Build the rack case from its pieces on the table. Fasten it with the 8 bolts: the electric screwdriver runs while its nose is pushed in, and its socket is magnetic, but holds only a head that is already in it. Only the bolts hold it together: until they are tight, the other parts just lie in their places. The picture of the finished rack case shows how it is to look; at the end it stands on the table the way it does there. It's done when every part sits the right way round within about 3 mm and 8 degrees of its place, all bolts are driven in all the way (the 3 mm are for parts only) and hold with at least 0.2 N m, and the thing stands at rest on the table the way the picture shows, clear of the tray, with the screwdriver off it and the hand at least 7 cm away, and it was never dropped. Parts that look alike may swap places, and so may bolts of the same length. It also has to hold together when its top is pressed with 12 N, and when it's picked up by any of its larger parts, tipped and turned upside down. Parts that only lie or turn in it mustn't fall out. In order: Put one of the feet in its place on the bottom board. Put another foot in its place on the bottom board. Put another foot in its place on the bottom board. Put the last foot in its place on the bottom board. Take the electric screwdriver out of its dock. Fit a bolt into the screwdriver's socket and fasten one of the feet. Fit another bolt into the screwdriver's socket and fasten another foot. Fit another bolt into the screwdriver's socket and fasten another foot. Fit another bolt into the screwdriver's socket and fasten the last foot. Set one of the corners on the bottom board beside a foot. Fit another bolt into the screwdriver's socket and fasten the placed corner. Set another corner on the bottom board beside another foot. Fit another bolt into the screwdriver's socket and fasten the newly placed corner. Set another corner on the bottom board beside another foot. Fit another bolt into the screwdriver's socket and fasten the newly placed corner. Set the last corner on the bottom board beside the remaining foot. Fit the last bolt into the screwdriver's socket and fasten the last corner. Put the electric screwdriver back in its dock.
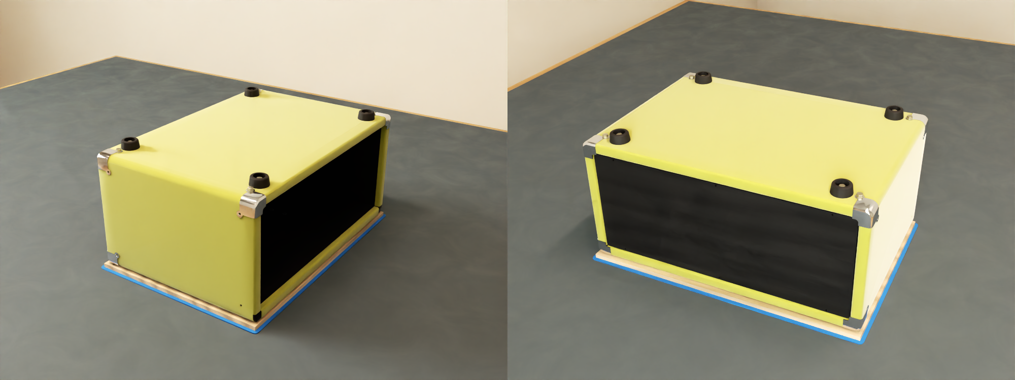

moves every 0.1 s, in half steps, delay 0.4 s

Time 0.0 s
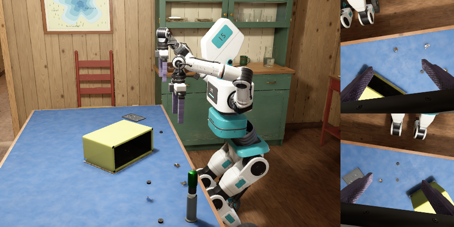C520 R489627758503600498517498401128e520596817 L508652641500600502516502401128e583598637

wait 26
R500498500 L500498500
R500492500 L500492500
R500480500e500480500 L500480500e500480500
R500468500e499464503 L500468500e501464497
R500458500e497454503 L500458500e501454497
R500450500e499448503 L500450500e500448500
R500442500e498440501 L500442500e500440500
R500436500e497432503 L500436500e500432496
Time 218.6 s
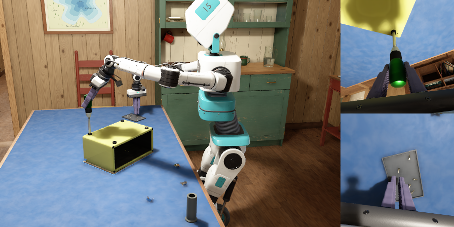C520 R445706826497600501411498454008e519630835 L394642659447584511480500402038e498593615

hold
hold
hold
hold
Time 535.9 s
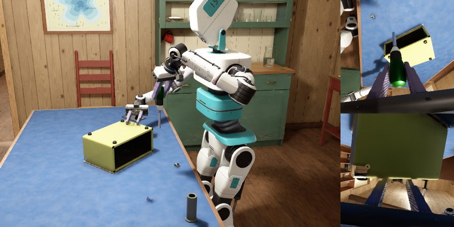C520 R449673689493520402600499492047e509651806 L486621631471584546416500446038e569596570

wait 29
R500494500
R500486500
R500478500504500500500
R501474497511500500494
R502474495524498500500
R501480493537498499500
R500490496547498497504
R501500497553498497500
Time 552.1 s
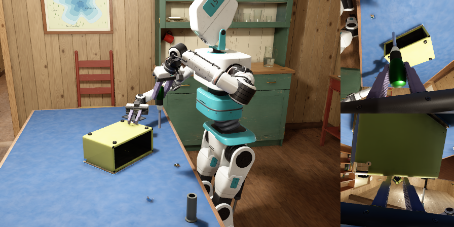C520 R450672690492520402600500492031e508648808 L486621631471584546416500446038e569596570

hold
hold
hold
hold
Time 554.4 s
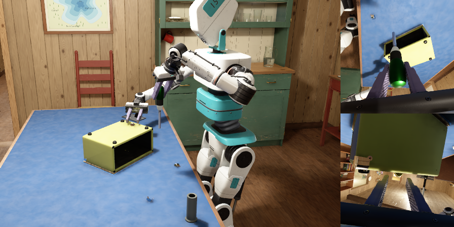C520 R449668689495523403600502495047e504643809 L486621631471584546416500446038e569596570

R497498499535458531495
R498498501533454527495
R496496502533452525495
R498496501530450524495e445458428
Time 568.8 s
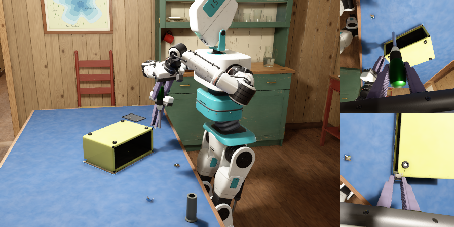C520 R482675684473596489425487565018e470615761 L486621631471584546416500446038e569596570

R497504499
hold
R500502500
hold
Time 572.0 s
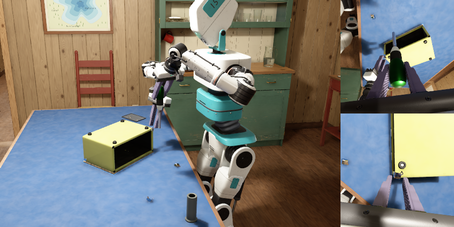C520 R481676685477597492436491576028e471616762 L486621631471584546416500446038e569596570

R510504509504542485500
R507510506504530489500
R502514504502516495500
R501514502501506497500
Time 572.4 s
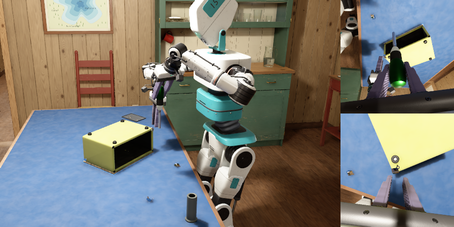C520 R483675687491600499470498595028e471619762 L486621631471584546416500446038e569596570

R500512500
R500508500
R500504500
hold
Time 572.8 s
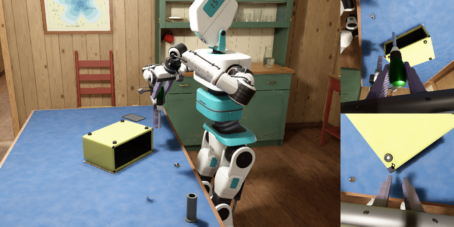C520 R484678687497600502485498599028e472621762 L486621631471584546416500446038e569596570

hold
hold
hold
hold
hold
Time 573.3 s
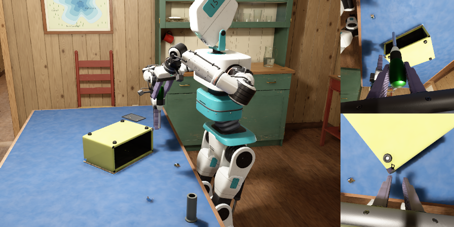C520 R484679687497600502485498599028e472622762 L486621631471584546416500446038e569596570

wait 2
R497500499
R495500498
R495500498
R496500500
R494500502
R494500502
R494500502
R492500501
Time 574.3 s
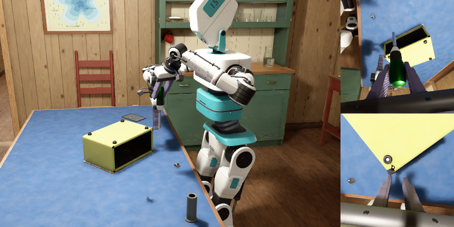C520 R483679687497600502484498599028e472622762 L486621631471584546416500446038e569596570

hold
R494502501
hold
hold
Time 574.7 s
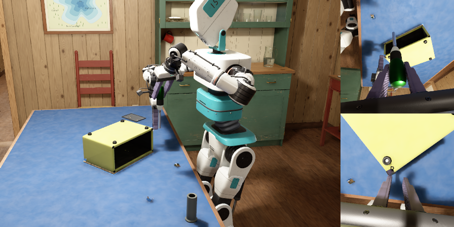C520 R483679687497600502484498599028e472621762 L486621631471584546416500446038e569596570

hold
hold
hold
hold
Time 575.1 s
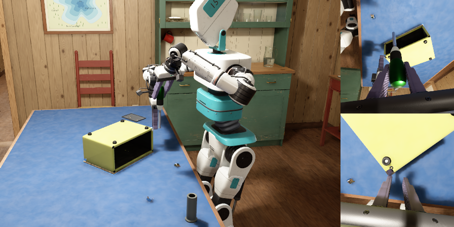C520 R482679687498600502484498599028e472621762 L486621631471584546416500446038e569596570

hold
hold
hold
hold
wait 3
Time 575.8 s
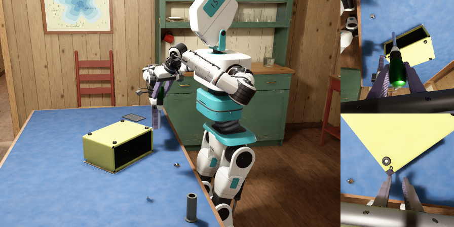C520 R482679688498600502484498599028e472621762 L486621631471584546416500446038e569596570

hold
hold
hold
hold
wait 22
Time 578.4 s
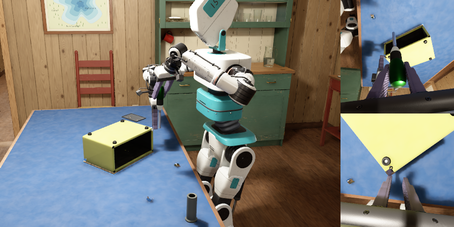C520 R482679688497600502484498599028e472621762 L486621631471584546416500446038e569596570

hold
hold
hold
hold
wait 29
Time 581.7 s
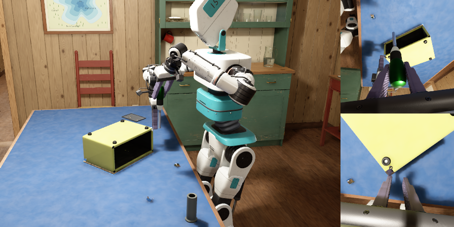C520 R482679688497600502484498599028e472621762 L486621631471584546416500446038e569596570

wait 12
R497500499
R500500500
R503500501
R505500502498500501500
R508500503500494500500
R502500506500480500500
R493500509500464500500
R485502511500456500500
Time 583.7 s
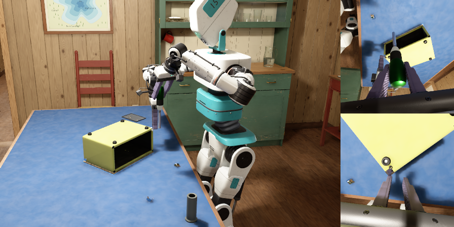C520 R482679688497600502484498599028e472621763 L486621631471584546416500446038e569596570

R482502510500452500500
R482500510500454500500
R483500507500458500500
R486500504500468500500
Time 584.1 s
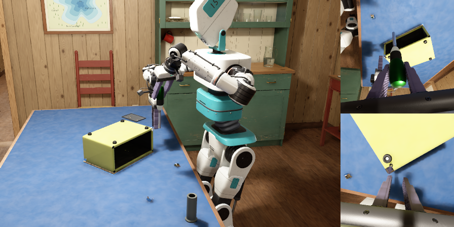C520 R482679689497600501466498594028e472621765 L486621631471584546416500446038e569596570

R491500500500484500500
R495500498
hold
hold
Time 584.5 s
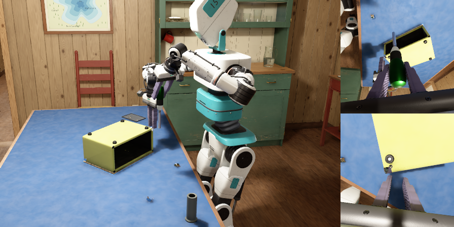C520 R478679692497600500437498577028e472619767 L486621631471584546416500446038e569596570

hold
hold
hold
R501500497
R499500498
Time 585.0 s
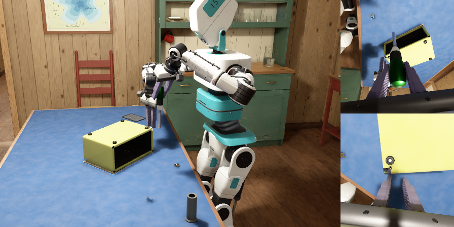C520 R477679691497600500434498575028e472619766 L486621631471584546416500446038e569596570

R497500499
R497500497
hold
R497498497
R497498497
R497500497
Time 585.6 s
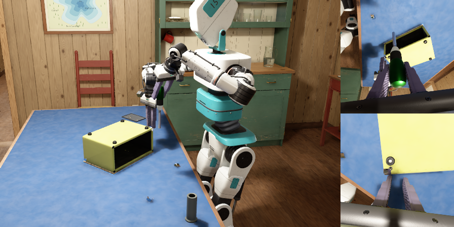C520 R477679691497600500434498575028e471619766 L486621631471584546416500446038e569596570

hold
R498500496
hold
hold
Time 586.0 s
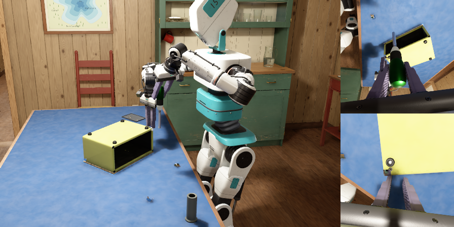C520 R477679691497600500434498575028e471619765 L486621631471584546416500446038e569596570

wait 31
R499500498
R500500500
R502498504
R505490507
R507480510
R504468514500504500500
R499462518500510500493e498476516
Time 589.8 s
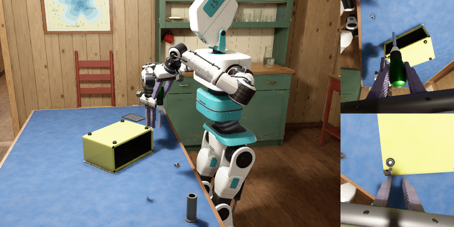C520 R477679691497600500434498575028e471619766 L486621631471584546416500446038e569596570

R491470530500520500500
R488482547500532500500
R480498565502548499504
R473510579502558499500
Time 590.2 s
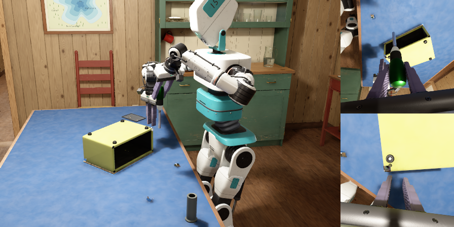C520 R477674693496600500435498576028e471616768 L486621631471584546416500446038e569596570

R473518584502562499493
R473518584501564502500
R474516581501566502500
R473516579502566499504
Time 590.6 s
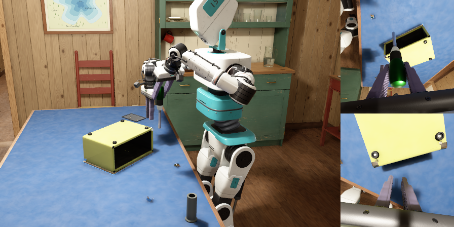C520 R474671704496600501461498592021e474615782 L486621631471584546416500446038e569596570

R473518579502564499495
R472516577501564502500
R474516577501566502500
R476516576501566502500
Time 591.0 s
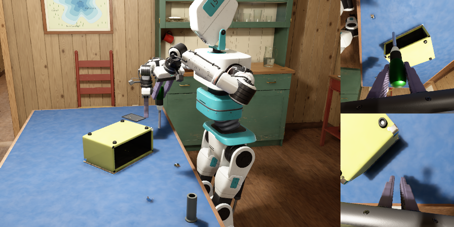C520 R467675722497600503509498600014e481616798 L486621631471584546416500446038e569596570

R476514576501564502500
R476514576501564502500
R475514574501566502500
R476514571500566500500e531484530
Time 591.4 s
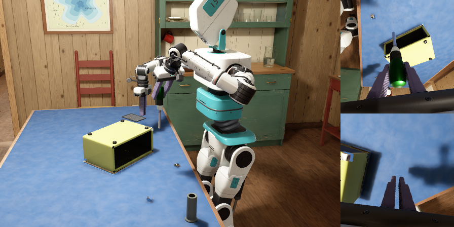C520 R461678739498600504557498582009e490615811 L486621631471584546416500446038e569596570

R476512569500564500500
R476512571501564502500
R478512570501564502500
R477512569501564502500
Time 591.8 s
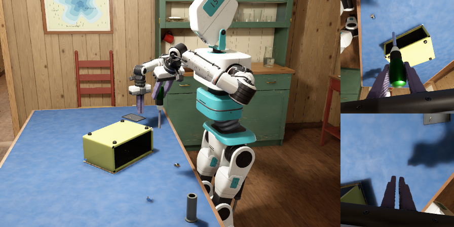C520 R455682755500600505589498545009e498612819 L486621631471584546416500446038e569596570

R477514567501566502500
R477514567501566502500
R478514566501564502500
R480514565502564504500
